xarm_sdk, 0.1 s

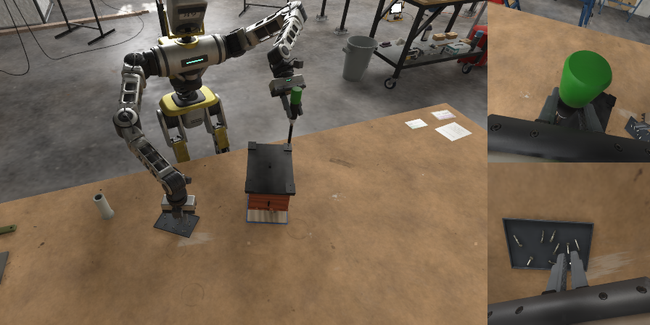R 587 -279 40, 0 0 -100, 51 86 0, 9. L 600 162 379, 78 -14 -61, -17 -98 0, 29. Base. Camera 1238 -380 960, -62 34 -71, 48 88 0
right.set_servo_cartesian([586.6, -278.8, 39.7, 179.9, 0.0, 149.6])
right.set_gripper_position(67)
left.set_servo_cartesian([600.3, 162.1, 379.5, -180.0, -52.1, -10.0])
left.set_gripper_position(225)
base.move(0.0, 0.0, 0.0)

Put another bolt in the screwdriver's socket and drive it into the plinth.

right.set_servo_cartesian([586.5, -278.9, 39.8, 179.8, 0.0, 149.5])
right.set_gripper_position(72)
left.set_servo_cartesian([599.9, 162.1, 380.4, -180.0, -52.2, -10.1])
left.set_gripper_position(1)
